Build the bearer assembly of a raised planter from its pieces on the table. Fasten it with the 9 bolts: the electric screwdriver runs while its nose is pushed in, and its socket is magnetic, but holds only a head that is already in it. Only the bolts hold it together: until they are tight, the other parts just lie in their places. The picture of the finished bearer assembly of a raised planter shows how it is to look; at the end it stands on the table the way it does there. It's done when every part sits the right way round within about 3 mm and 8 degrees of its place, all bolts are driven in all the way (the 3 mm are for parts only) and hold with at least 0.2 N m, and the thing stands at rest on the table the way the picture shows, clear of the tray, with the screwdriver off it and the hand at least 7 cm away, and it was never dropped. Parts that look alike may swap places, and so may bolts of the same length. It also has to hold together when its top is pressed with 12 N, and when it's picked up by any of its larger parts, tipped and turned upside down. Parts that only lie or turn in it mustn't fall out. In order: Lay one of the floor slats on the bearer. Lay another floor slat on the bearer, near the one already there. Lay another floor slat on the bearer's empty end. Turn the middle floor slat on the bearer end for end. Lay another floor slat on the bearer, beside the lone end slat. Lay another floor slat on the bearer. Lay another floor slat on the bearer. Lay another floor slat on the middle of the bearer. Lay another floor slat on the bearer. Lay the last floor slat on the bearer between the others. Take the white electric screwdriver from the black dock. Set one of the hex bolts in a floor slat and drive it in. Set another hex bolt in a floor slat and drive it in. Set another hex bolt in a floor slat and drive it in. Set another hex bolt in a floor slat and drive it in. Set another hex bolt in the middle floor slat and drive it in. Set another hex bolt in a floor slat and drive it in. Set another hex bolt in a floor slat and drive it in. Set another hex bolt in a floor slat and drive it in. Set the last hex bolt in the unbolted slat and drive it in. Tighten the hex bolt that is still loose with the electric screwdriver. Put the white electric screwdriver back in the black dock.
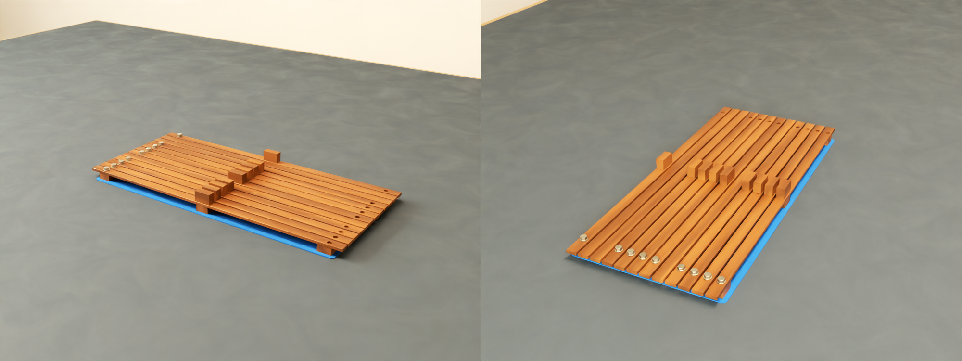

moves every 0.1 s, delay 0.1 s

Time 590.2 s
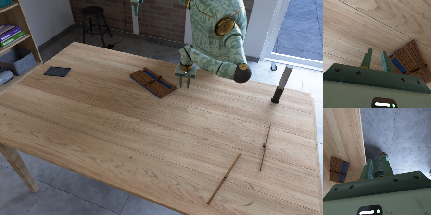C542 R456671674500600500514500599027e493637733 L537717528500600499401500513028e604660494

L537499463500485499500
L537499463500485499497
L537500463500485500500
L537499463500485500500
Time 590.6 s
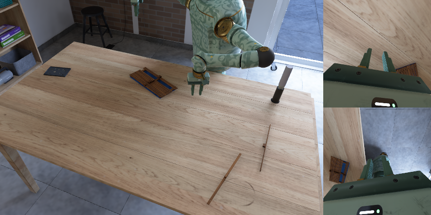C542 R456671674500600500514500599027e493637733 L555717510500600500401500487029e622638500

L538499462500485500500
L537499462500484500500
L536500462500484500500
L535500463500485500500e516489513
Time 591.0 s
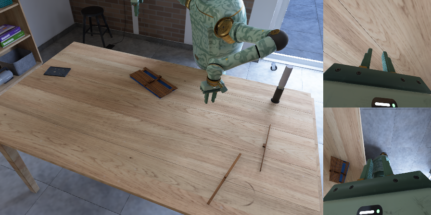C542 R456671674499600500514500599027e493637733 L569717496500600500405500468029e631626508

L536500463500485499504
L536500462499485499500
L536500462499485500500
L535500463500485500500
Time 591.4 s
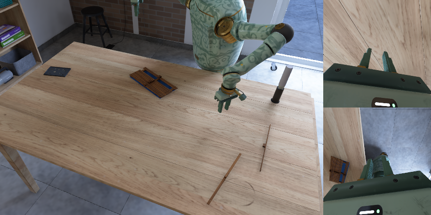C542 R457671674500600500514500599027e493637733 L584718480501600500415500447033e636624512

L536500463500485500500e506504503
L536500463499485500500
L536499462499485500503
L536499462500485499500
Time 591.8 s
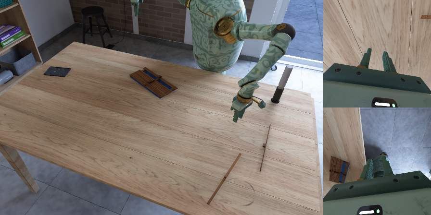C542 R456671674499600500514500599027e493637733 L600718464500600500429500430033e638626513

L536500462500485499496
L536500463500485500500
L536500464499485500500
L530504469499487499500
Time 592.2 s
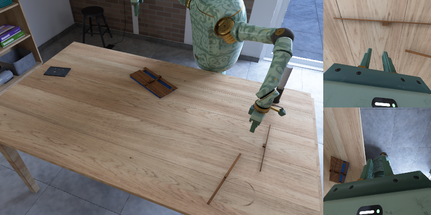C542 R456671674499600500514500599027e493637733 L615718448500600501447500415031e636632509

L521509477499491499500
L512513487500495500500
L505515495500498500500
L501511499
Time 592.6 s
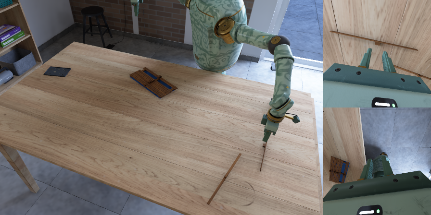C542 R456671674499600500514500599027e493637733 L624722440500600501457501410031e632638505

L500505500499500499500
hold
hold
hold
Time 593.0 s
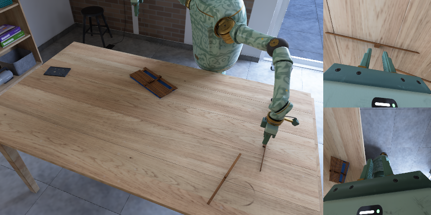C542 R456671674499600500514500599027e493637733 L624724440501600500457500410031e632638505

hold
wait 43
L500506501
L500513502500499500500
L500516502
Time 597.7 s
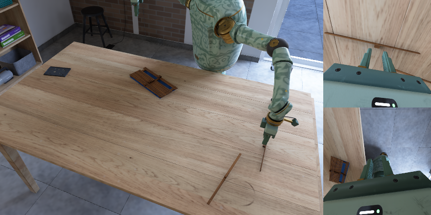C542 R456671674499600500514500599027e493637733 L624727440501600500457500409031e631639504

L500514502
L501512501
L501510500
L503506499
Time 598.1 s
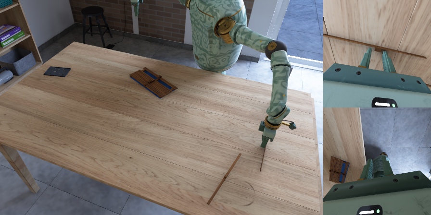C542 R456671674499600500514500599027e493637733 L624732441501600500458500409031e630642503

L506502497
L508500497
L507500497
L507499497
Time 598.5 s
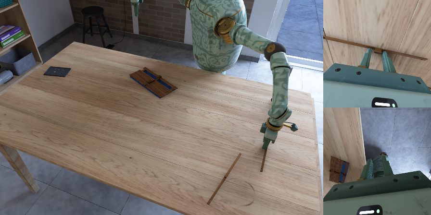C542 R456671674499600500514500599027e493637733 L626733440501600500458500409031e630643503

L506499497
L507499497
L507500497
hold
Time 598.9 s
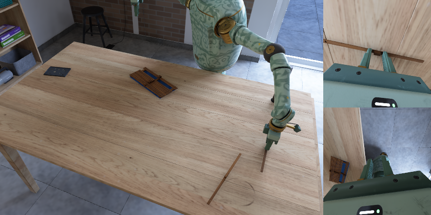C542 R456671674499600500514500599027e493637733 L629733438501600500458500409031e629645502

hold
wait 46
L501500500
L501501500500500500469
hold
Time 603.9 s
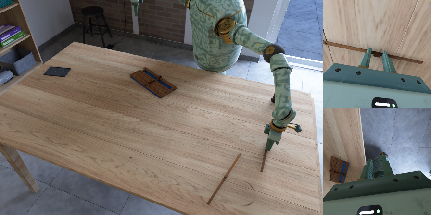C542 R456671674499600500514500599027e493637733 L630733438501600500458500409029e629645502

L500500501
hold
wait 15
L500498500
L500490500
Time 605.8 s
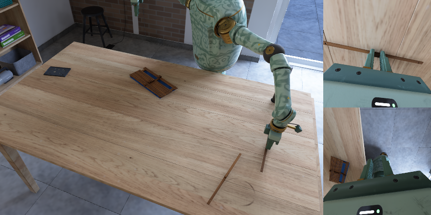C542 R456671674499600500514500599027e493637733 L629733438501600500458500409016e629645502

L499482502500501500500e510493506
L493478508500503501500
L484479516500506501500
L475486527501511500500
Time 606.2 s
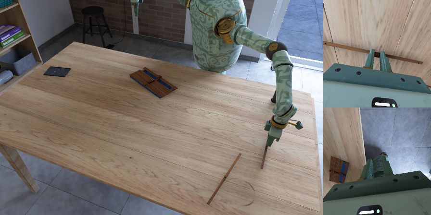C542 R456671674499600500514500599027e493637733 L627726440500600500455500411016e634639506

L466495535501514500500
L461499539500515501500
L461500539501516501500
L462500539501516500500
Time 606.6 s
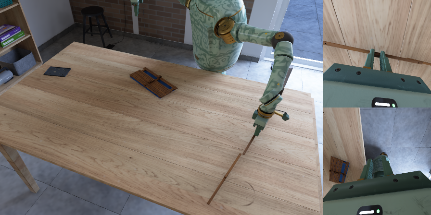C542 R456671674499600500514500599027e493637733 L611723456501600499435500424016e638630511

L462500539501516500500
L462499539501516501500
L462499538501516501500
L462500538501516500500
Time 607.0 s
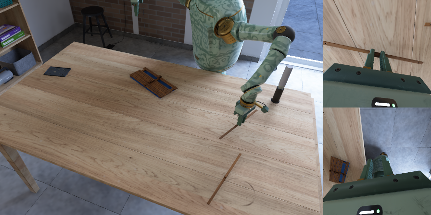C542 R456671674499600500514500599027e493637733 L596723470500600500421500439016e638627512

L462500538501516500500
L463500538500515500500
L463500538500515501500e491509490
L462500538501516501500
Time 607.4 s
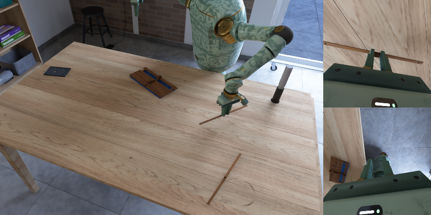C542 R456671674499600500514500599027e493637733 L580723486501600499409501458016e634628509

L462500537501516500500
L463501538500516500500
L462500538500516501500
L463500539501515500500
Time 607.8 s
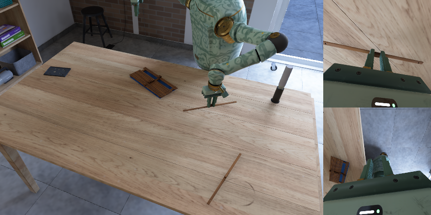C542 R456671674500600500514500599027e493637733 L563723502501600499402501481016e625636502

L463500539501515500500
L463500538500516500500
L462500538500516501500
L462500539500516501500
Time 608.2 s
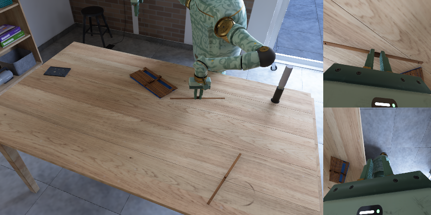C542 R456671674499600500514500599027e493637733 L547723518501600500400501505016e611654495

L462500538500515500500e450547498
L462500538500515500500
L463499538500516500500
L463499538500516500500
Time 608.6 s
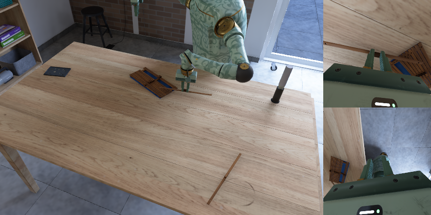C542 R456671674499600500514500599027e493637733 L530723534501600500404501527016e588672496

L462499538500516501500
L462499539500516501500
L462499538500516501500
L462499538500515501500
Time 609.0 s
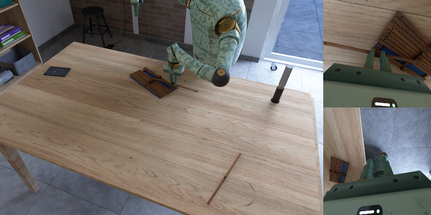C542 R456671674499600500514500599027e493637733 L514723550501600499413501550016e564680505

L463499537501515501500
L466499535501514501500
L471499531500513501500
L479500523500510501500
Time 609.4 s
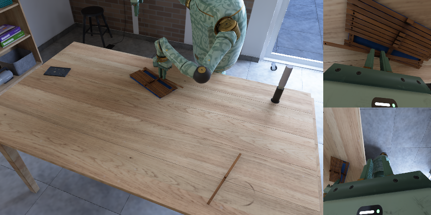C542 R456671674499600500514500599027e493637733 L498723566501600500426501567016e546682517

L486500515500506500500
L494500507
hold
L501500500501500501500
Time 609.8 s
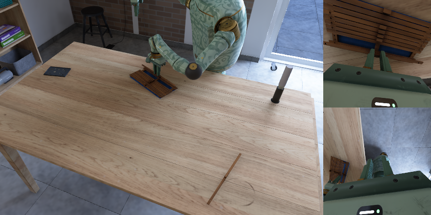C542 R456671674499600500514500599027e493637733 L492723571501600499431501573016e542682521

hold
hold
hold
hold
hold
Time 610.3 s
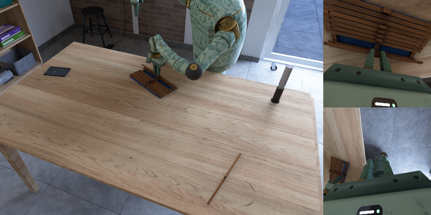C542 R456671674499600500514500599027e493637733 L493723571500600500431500573016e542682521

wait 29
L500503499e500507502
L500509499499500501500
L500513499
L501513500
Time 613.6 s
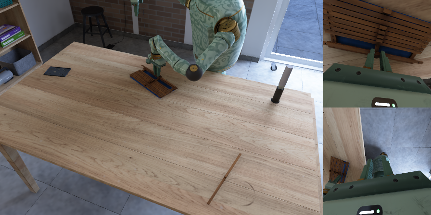C542 R456672674499600500514500599027e493637733 L492726571499600499431500573016e543686521

L501510500500500501500
L501507500
L500504500
L500503500
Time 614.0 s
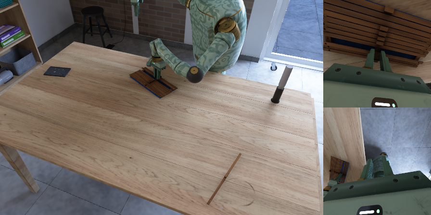C542 R456671674499600500514500599027e493637733 L492730571499600499431500573016e545688522

hold
L501501500
L500501500
hold
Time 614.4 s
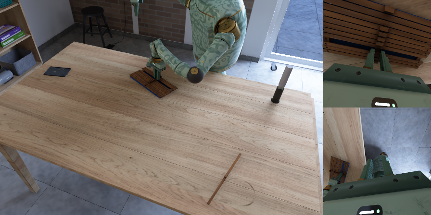C542 R456671674499600500514500599027e493637733 L492731571498600499431500573016e545689522

hold
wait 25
L501500500500500500514
L501500500500500500510
hold
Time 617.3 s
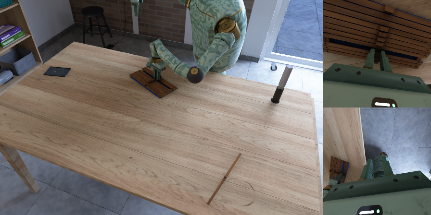C542 R456671674499600500514500599027e493637733 L492731571499600499432500573031e545689522

hold
hold
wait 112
Le498492497
Le495480492
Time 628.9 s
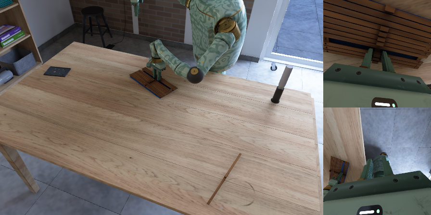C542 R456671674499600500514500599027e493637733 L492731571499600499431500573026e545688522

L500499500e492472489
Le492468489
Le492467491
Le492467494
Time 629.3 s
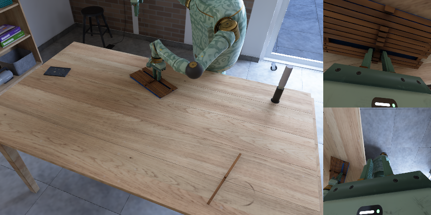C542 R456671674499600500514500599027e493637733 L492731571498600499431500573026e541675517

Le492467496
Le493471498
hold
hold
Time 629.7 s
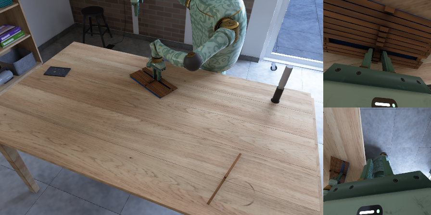C542 R456671674499600500514500599027e493637733 L492731571499600499431500573026e539664516

hold
hold
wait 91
L501493500
L501484499
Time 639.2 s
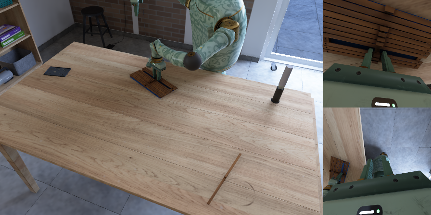C542 R456671674499600500514500599027e493637733 L492730571499600499431500573026e539664516

L503481495499495500500
L506484491498489500500
L509491487497484500500
L510496485497482500500
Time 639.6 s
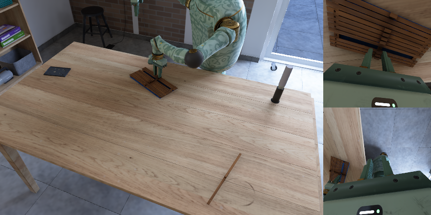C542 R456671674499600500514500599027e493637733 L495724567499600496422501562026e540658514

L510498484497482500500
L511499484497481499500
L511499484497481499500
L510500484496482500500
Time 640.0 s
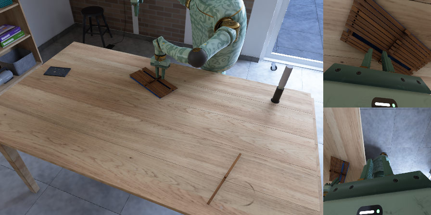C542 R456671674500600500514500599027e493637733 L499723560501600492408504538026e544655510

L510500484496482500500
L510499483497481500500
L511499484497481500500
L511499484497481500500
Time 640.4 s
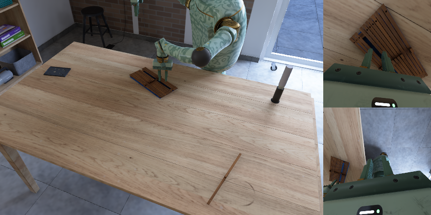C542 R456671674499600500514500599027e493637733 L504723553503599488401505511026e548653507

L510499484497482499500
L511500484497482499500
L511499485497482500500
L511499484497481500500
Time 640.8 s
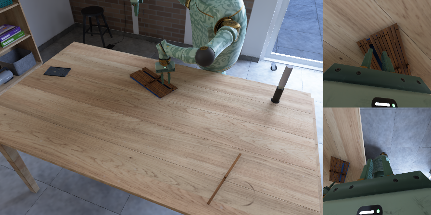C542 R456671674500600500514500599027e493637733 L508723547508599485402505483026e552650504

L511499484497481499500
L511499484497481499500
L510499485497482499500
L511500485497482499500
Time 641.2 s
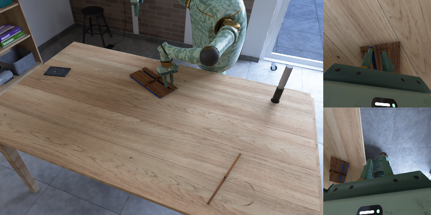C542 R456671674499600500514500599027e493637733 L513723540513598484410505456026e556648502

L511499485498481499500
L511499485498481498500
L511499485498481498500
L511499485498482498500
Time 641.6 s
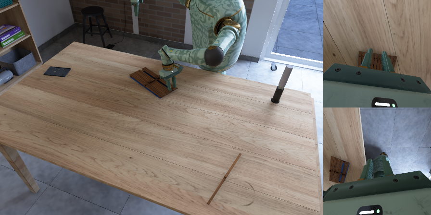C542 R456671674499600500514500599027e493637733 L517723534520597485426505433026e561647500

L511499485498482498500
L511500485498481498500
L511500486498481498500
L511499486499482498500
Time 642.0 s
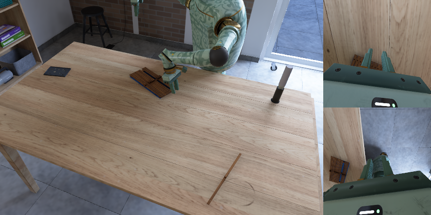C542 R456671674499600500514500599027e493637733 L522723528526596489448505415026e566646498

L511499486499482498500
L511500485499481498504
L511499486499481498500
L511499486499481498500
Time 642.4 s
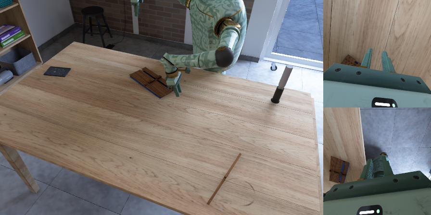C542 R456671674499600500514500599027e493637733 L527723522531595496473505404030e572646496

L511499486499482497497
L511499486499482497500e511497497
L511499486500481498500
L510499487500481498500
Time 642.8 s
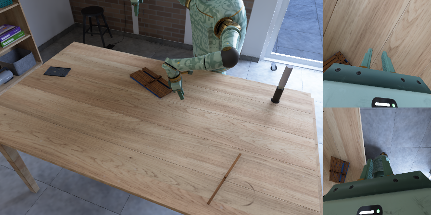C542 R456672674500600500514500599027e493638733 L531722516534594505501505400027e577645495

L510499487500481497500
L510500487500482497500
L510500487500482498500e515507498
L510499487500481498500
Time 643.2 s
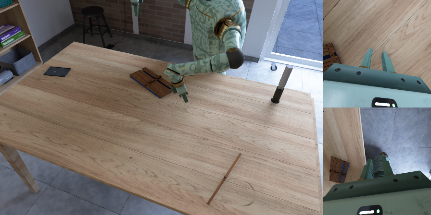C542 R456671674500600500514500599027e493637733 L535722510535593514529504404027e583647494

L510499486501481498500
L509500486501482498500
L509500486500481498500
L510499487500481499500
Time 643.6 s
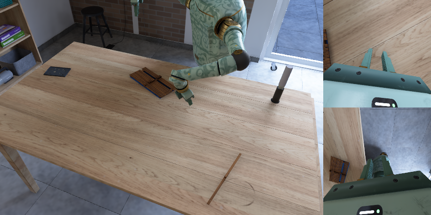C542 R456672674500600500514500599027e493637733 L539722504532591525555504416027e590648493

L510499487501481499500
L509499486501482498500
L508500487501482498500
L508500487501481499500
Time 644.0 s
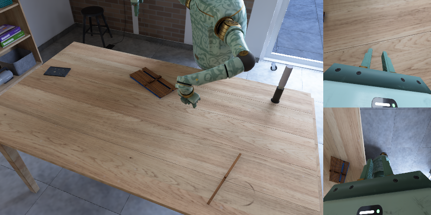C542 R456671674500600500514500599027e493637733 L543722498525590536578503437027e596650493

L509499486501481499500
L509499485501482499500
L508499486501481499500
L508499486501481499500
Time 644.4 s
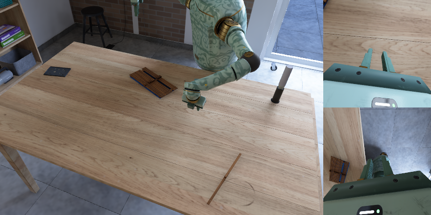C542 R456671674499600500514500599027e493637733 L546722492516589542591503459027e602651494

L508499486501481499500
L508500486501482500500
L508500486502482500500
L507500485502481500500
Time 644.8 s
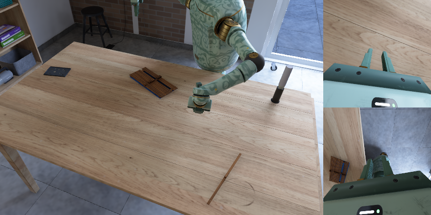C542 R456671674499600500514500599027e493637733 L550722485503588548599503489027e607652495

L507499485501481500500
L508499485501481500500
L507499485501481500500
L507499484501482500500
